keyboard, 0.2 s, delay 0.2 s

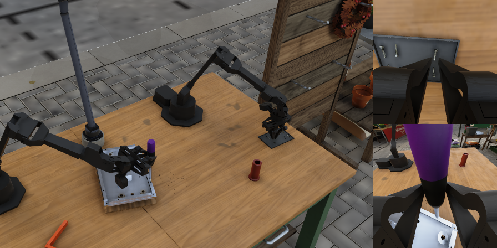R -51 1233 1323, 68 36 64, 69 0 -73, 31. L 504 1401 1679, 0 100 0, -83 0 -56, 12. Camera 2194, 4 63 78, 100 -7 0

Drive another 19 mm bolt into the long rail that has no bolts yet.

R> f3 x10 L> d1 f6 e3 x1
